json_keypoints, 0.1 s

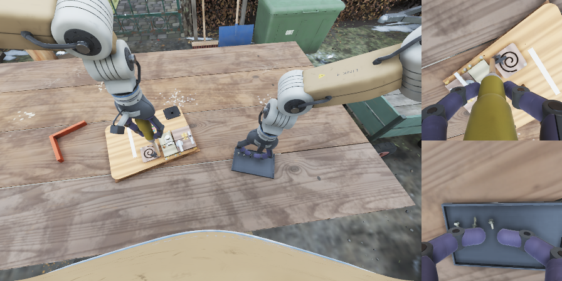R 395 -147 17, 3 11 -99, -30 -95 -11, 12, tips 0 -15 130, 0 14 130. L 392 181 159, 1 0 -100, 19 98 0, 22, tips 0 20 145, 0 -19 146. Base. Head 0 57. Camera 93 0 587, 54 0 -84, 0 -100 0
{"right": {"points": [391.4, -159.9, 136.3, 399.5, -131.6, 18.9, 390.1, -161.8, 15.3], "thumb": [0.0, -14.9, 130.3], "index": [0.0, 13.6, 130.4]}, "left": {"points": [390.0, 181.2, 279.2, 395.5, 201.4, 159.2, 387.5, 160.3, 159.2], "thumb": [0.0, 19.8, 145.2], "index": [0.0, -18.8, 146.4]}, "base": [0.0, 0.0, 0.000], "head": [-0.001, 0.994]}

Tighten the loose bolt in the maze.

{"right": {"index": [0.0, 13.6, 130.3]}, "left": {"points": [390.2, 181.4, 277.8, 394.4, 194.4, 157.8, 389.2, 167.6, 157.9], "thumb": [0.0, -11.4, 128.8], "index": [0.0, 24.9, 118.7]}, "base": [0.0, -0.2, 0.000]}
